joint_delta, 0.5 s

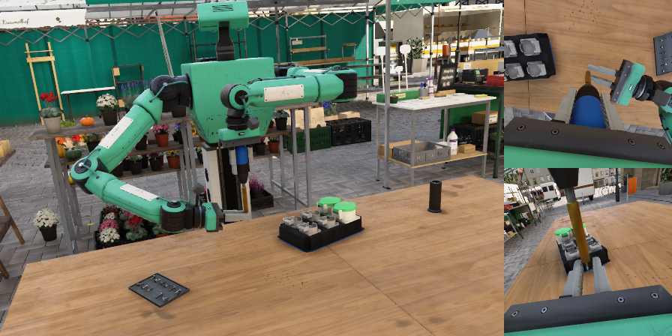R joints 34 49 -59 96 -36 44 -98, 537 -121 130, 8 99 -15, 100 -8 0, 16. L joints 90 3 -89 87 90 -91 83, 537 -114 274, 0 1 -100, 0 -100 -1, 36. Torso joints 673. Base. Camera 1671 -445 600, -92 29 -27, 32 94 -7

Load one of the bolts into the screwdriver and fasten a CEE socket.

R499519506500499513497497 L509506512507510489502464 B500500500
